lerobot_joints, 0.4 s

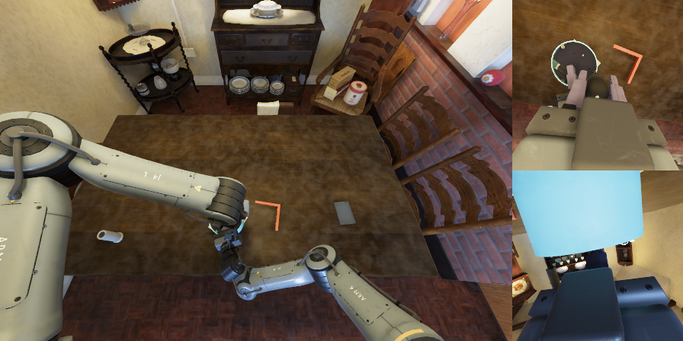R joints 33 -3 -121 71 73 -50 -139, 391 144 111, 89 29 -35, -31 95 0, 0. L joints 102 17 -116 124 -70 -22 -165, 403 69 275, 34 0 -94, 0 -100 0, 37. Torso joints 769. Base. Head 0 62. Camera 225 0 883, 47 0 -88, 0 -100 0
{"right_j1.pos": 32.8, "right_j2.pos": -2.9, "right_j3.pos": -120.5, "right_j4.pos": 71.5, "right_j5.pos": 73.2, "right_j6.pos": -50.1, "right_j7.pos": -139.0, "right_grip.pos": 0, "left_j1.pos": 102.4, "left_j2.pos": 17.1, "left_j3.pos": -116.0, "left_j4.pos": 124.1, "left_j5.pos": -69.5, "left_j6.pos": -21.5, "left_j7.pos": -165.3, "left_grip.pos": 39, "t1.pos": 768.8, "forward.pos": 0.0, "left.pos": 0.0, "turn_left.pos": 0.0, "pan.pos": 0.0, "tilt.pos": 61.9}

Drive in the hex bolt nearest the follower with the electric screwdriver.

{"right_j1.pos": 28.7, "right_j2.pos": -1.0, "right_j3.pos": -113.9, "right_j4.pos": 73.4, "right_j5.pos": 71.6, "right_j6.pos": -45.5, "right_j7.pos": -144.5, "right_grip.pos": 0, "left_j1.pos": 103.1, "left_j2.pos": 17.2, "left_j3.pos": -115.4, "left_j4.pos": 124.7, "left_j5.pos": -70.0, "left_j6.pos": -20.7, "left_j7.pos": -164.8, "left_grip.pos": 29, "t1.pos": 763.5, "forward.pos": 0.0, "left.pos": 0.0, "turn_left.pos": 0.0, "pan.pos": 0.0, "tilt.pos": 62.0}
